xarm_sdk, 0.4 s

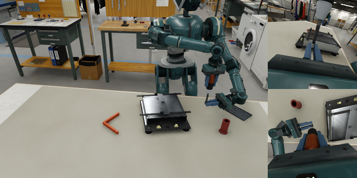R 551 -2 259, -1 0 -100, 0 -100 0, 34. L 552 8 122, 0 -100 -9, -100 0 0, 8. Base. Camera 1438 -528 822, -84 9 -53, 11 99 -2
right.set_servo_cartesian([550.9, -2.2, 258.7, -179.8, 0.4, -0.1])
right.set_gripper_position(265)
left.set_servo_cartesian([551.8, 8.0, 122.5, 178.1, -84.6, -88.2])
left.set_gripper_position(65)
base.move(0.0, 0.0, 0.0)

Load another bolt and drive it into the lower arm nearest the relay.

right.set_servo_cartesian([553.1, -24.8, 272.9, -179.8, 0.4, -0.1])
right.set_gripper_position(0)
left.set_servo_cartesian([546.9, 53.7, 113.9, 183.7, -75.7, -94.1])
left.set_gripper_position(71)
